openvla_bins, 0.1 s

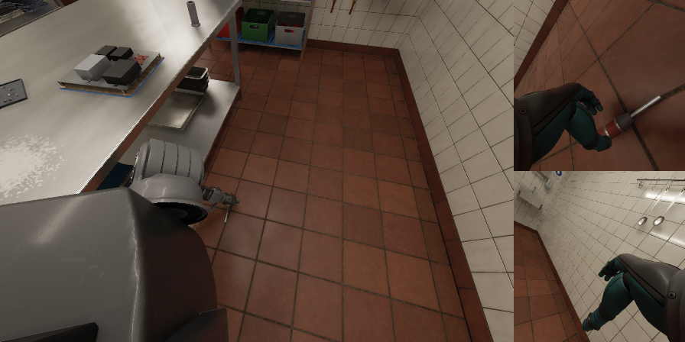R 445 388 204, 43 22 88, 75 -62 -22, 87, tips 15 -4 125, 21 98 125, 3 97 125, -13 98 122. L -181 205 1117, -22 23 95, -97 -17 -19, 53, tips 15 -13 124, 23 -81 125, 6 -81 125, -10 -40 66. Base. Head 80 60. Camera 1153, 0 -50 -87

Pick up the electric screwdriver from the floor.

128 128 128 128 128 128 232 128 128 128 128 128 128 128 128 128 128 128 128 126 128 134 128 128 128 135 128 128 128 129 127 128 128 128 128 128 128 128 128 128 128 128 128
